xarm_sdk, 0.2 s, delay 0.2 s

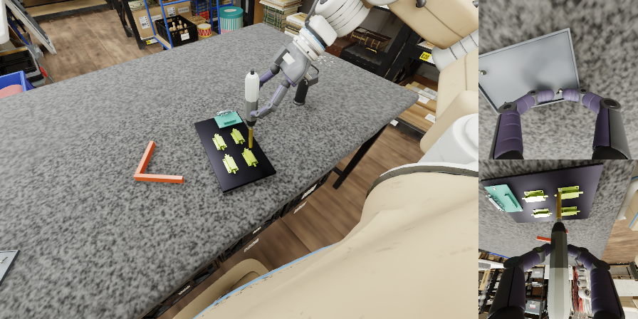R 381 -300 181, 25 59 -77, -92 39 0, 20, tips 0 -17 145, 0 19 146. L 425 399 1, 0 0 -100, -69 72 0, 11, tips 0 14 130, 0 -13 130. Base. Head -37 52. Camera 96 -46 474, 49 -37 -79, -60 -80 0
right.set_servo_cartesian([380.8, -300.5, 180.6, 179.9, 39.7, -112.8])
right.set_gripper_position(134)
right.move_thumb(0.0, -17.5, 145.2)
right.move_index(0.0, 19.0, 145.7)
left.set_servo_cartesian([424.7, 398.7, 1.1, -180.0, 0.2, -136.3])
left.set_gripper_position(71)
left.move_thumb(0.0, 13.8, 129.8)
left.move_index(0.0, -13.3, 130.2)
base.move(0.0, 0.0, 0.0)
head.move(-37.0, 52.0)

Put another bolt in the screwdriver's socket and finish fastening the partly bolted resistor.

right.set_servo_cartesian([380.7, -300.5, 181.3, 179.9, 39.7, -112.8])
right.set_gripper_position(34)
right.move_thumb(0.0, 15.5, 127.1)
right.move_index(0.0, -27.0, 115.7)
left.set_servo_cartesian([424.7, 398.7, 0.5, -179.9, 0.2, -136.3])
left.set_gripper_position(4)
left.move_thumb(0.0, 8.8, 129.9)
left.move_index(0.0, -8.4, 130.4)
